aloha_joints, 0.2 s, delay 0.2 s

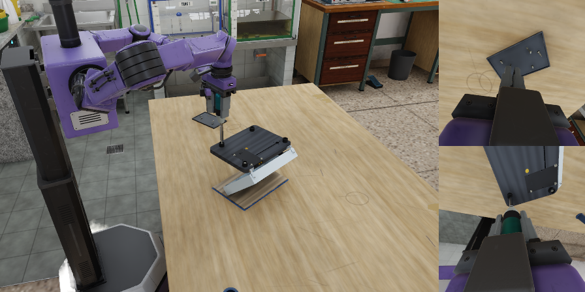R joints 157 57 29 115 -31 -97 57, 434 -303 308, -3 -1 -100, 18 -98 0, 35. L joints 88 25 68 69 -60 -81 -127, 592 151 70, 0 0 -100, 22 97 0, 6. Torso joints 764. Base. Camera 7 -1210 827, 35 76 -55, 90 -43 -1
[1.539, 0.431, 1.187, 1.201, -1.046, -1.412, -2.211, 0.07, 2.740, 0.993, 0.502, 2.009, -0.545, -1.698, 0.987, 0.38, 0.764, 0.000, 0.000, 0.000]

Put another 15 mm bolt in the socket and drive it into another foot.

[1.539, 0.433, 1.187, 1.203, -1.046, -1.411, -2.210, 0.09, 2.718, 0.967, 0.517, 1.991, -0.539, -1.682, 0.980, 0.01, 0.764, 0.000, 0.000, 0.000]
